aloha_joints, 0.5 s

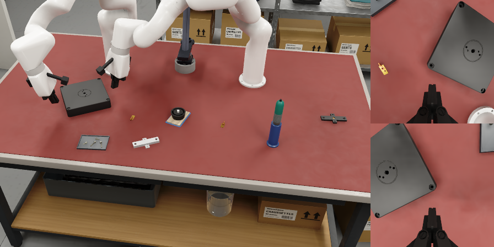R joints 23 15 -50 127 22 57 -133, 447 -481 855, -12 21 -97, 99 4 -12, 0. L joints 54 32 15 100 -15 36 44, 316 -255 865, 12 -21 -97, -54 -83 12, 0. Camera 1718 254 1869, -76 -11 -64, -15 99 0
[0.940, 0.555, 0.255, 1.741, -0.263, 0.630, 0.774, 0.00, 0.408, 0.254, -0.870, 2.217, 0.386, 1.003, -2.318, 0.00]

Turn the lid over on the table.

[0.970, 0.663, 0.216, 1.738, -0.303, 0.526, 0.816, 0.00, 0.388, 0.375, -0.818, 2.265, 0.533, 0.899, -2.421, 0.00]
